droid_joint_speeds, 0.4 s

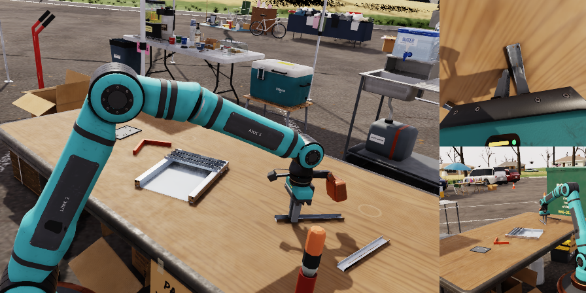R joints 32 20 93 0 67 8, 718 -403 22, 0 -1 -100, 63 77 -1, 14. Base. Camera -182 -840 659, 70 59 -40, 67 -74 8

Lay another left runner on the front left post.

[0.00, 0.01, 0.02, 0.00, -0.03, 0.00, 0.87, 0.000, 0.000, 0.000]
